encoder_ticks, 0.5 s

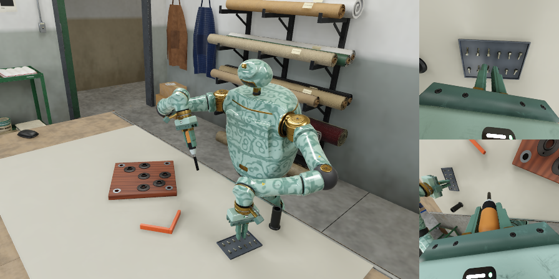R joints 93 32 -59 111 134 -115 117, 460 -56 256, 0 41 -91, 0 -91 -41, 31. L joints 83 58 -81 98 109 -100 140, 518 329 37, -1 0 -100, 93 -36 -1, 12. Torso joints 229. Base. Camera 1249 939 863, -61 -68 -42, -75 66 4
3109,2410,1377,3316,3577,745,3380,31,2989,2704,1127,3160,3292,905,3639,12,229,0,0,2048

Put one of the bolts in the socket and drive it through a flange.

3110,2410,1378,3316,3578,745,3380,0,2988,2704,1122,3163,3287,911,3683,12,229,0,0,2048
